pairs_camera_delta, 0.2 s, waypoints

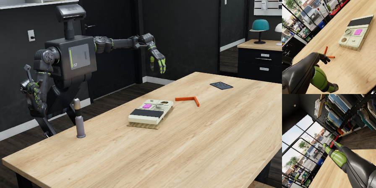R -414 -21 1545, 98 1 -20, -19 33 -92, 49, tips 69 88 87, 34 146 93, 6 157 97, -23 148 93, -49 124 82. L 107 -156 2154, 5 94 33, -64 -22 74, 77, tips 15 -1 124, 24 -93 125, 6 -93 125, -10 -40 66, -21 -39 60. Base. Camera 731, -6 -94 -32

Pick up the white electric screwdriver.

R: position x=+1 y=+2 z=+1 grip=+1 thumb thumb_x=-1 thumb_y=+0 thumb_z=+1 index index_x=-1 index_y=+0 index_z=+0 middle middle_x=+0 middle_y=-1 middle_z=+1 ring ring_x=+0 ring_y=+0 ring_z=+0 little little_x=-1 little_y=+0 little_z=+1 | L: position x=+0 y=+0 z=+0 grip=+1 thumb thumb_x=+0 thumb_y=+0 thumb_z=+0 index index_x=+0 index_y=+0 index_z=+0 middle middle_x=+0 middle_y=+0 middle_z=+0 ring ring_x=+0 ring_y=+0 ring_z=-1 little little_x=+0 little_y=+0 little_z=+0
